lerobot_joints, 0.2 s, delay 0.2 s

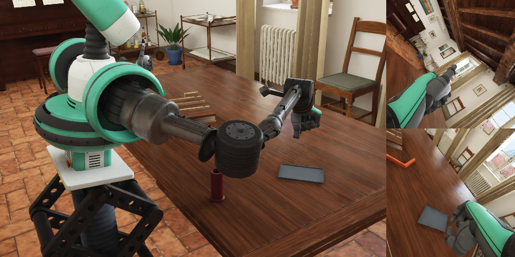R joints 73 65 -61 98 81 -60 0, 569 -277 183, 1 0 -100, 87 49 1, 2, tips 18 35 106, 18 59 108, 7 44 75, -10 40 66, -21 39 60. L joints -14 45 29 97 97 18 43, 509 613 275, 96 -17 24, -14 -98 -11, 0, tips 69 -94 79, 21 -34 76, 5 -28 64, -11 -26 60, -26 -30 66. Torso joints 233. Base. Camera -230 -1033 706, 44 79 -41, 86 -50 -4
{"right_j1.pos": 72.6, "right_j2.pos": 65.5, "right_j3.pos": -61.2, "right_j4.pos": 98.1, "right_j5.pos": 80.6, "right_j6.pos": -59.9, "right_j7.pos": -0.3, "right_grip.pos": 2, "right_thumb_x.pos": 17.7, "right_thumb_y.pos": 34.7, "right_thumb_z.pos": 106.1, "right_index_x.pos": 18.3, "right_index_y.pos": 59.0, "right_index_z.pos": 107.6, "right_middle_x.pos": 6.6, "right_middle_y.pos": 43.5, "right_middle_z.pos": 74.6, "right_ring_x.pos": -9.9, "right_ring_y.pos": 40.2, "right_ring_z.pos": 66.1, "right_little_x.pos": -21.3, "right_little_y.pos": 39.0, "right_little_z.pos": 59.8, "left_j1.pos": -14.0, "left_j2.pos": 45.0, "left_j3.pos": 28.8, "left_j4.pos": 96.7, "left_j5.pos": 97.3, "left_j6.pos": 17.7, "left_j7.pos": 42.6, "left_grip.pos": 0, "left_thumb_x.pos": 69.2, "left_thumb_y.pos": -93.6, "left_thumb_z.pos": 78.8, "left_index_x.pos": 21.0, "left_index_y.pos": -34.1, "left_index_z.pos": 75.7, "left_middle_x.pos": 5.4, "left_middle_y.pos": -28.2, "left_middle_z.pos": 64.2, "left_ring_x.pos": -10.7, "left_ring_y.pos": -26.3, "left_ring_z.pos": 60.2, "left_little_x.pos": -26.0, "left_little_y.pos": -29.6, "left_little_z.pos": 65.6, "t1.pos": 233.4, "forward.pos": 0.0, "left.pos": 0.0, "turn_left.pos": 0.0}

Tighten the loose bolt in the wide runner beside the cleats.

{"right_j1.pos": 72.6, "right_j2.pos": 65.5, "right_j3.pos": -61.2, "right_j4.pos": 98.1, "right_j5.pos": 80.6, "right_j6.pos": -59.9, "right_j7.pos": -0.2, "right_grip.pos": 2, "right_thumb_x.pos": 17.4, "right_thumb_y.pos": 34.1, "right_thumb_z.pos": 106.4, "right_index_x.pos": 18.2, "right_index_y.pos": 59.0, "right_index_z.pos": 107.6, "right_middle_x.pos": 6.6, "right_middle_y.pos": 43.6, "right_middle_z.pos": 74.8, "right_ring_x.pos": -10.7, "right_ring_y.pos": 40.2, "right_ring_z.pos": 66.1, "right_little_x.pos": -20.8, "right_little_y.pos": 38.8, "right_little_z.pos": 59.2, "left_j1.pos": -14.7, "left_j2.pos": 44.9, "left_j3.pos": 29.4, "left_j4.pos": 96.8, "left_j5.pos": 96.8, "left_j6.pos": 17.4, "left_j7.pos": 43.3, "left_grip.pos": 0, "left_thumb_x.pos": 64.4, "left_thumb_y.pos": -95.4, "left_thumb_z.pos": 80.5, "left_index_x.pos": 21.2, "left_index_y.pos": -34.4, "left_index_z.pos": 70.4, "left_middle_x.pos": 5.1, "left_middle_y.pos": -30.9, "left_middle_z.pos": 59.4, "left_ring_x.pos": -11.0, "left_ring_y.pos": -28.3, "left_ring_z.pos": 55.4, "left_little_x.pos": -26.2, "left_little_y.pos": -31.1, "left_little_z.pos": 61.3, "t1.pos": 233.4, "forward.pos": 0.0, "left.pos": 0.1, "turn_left.pos": 0.0}
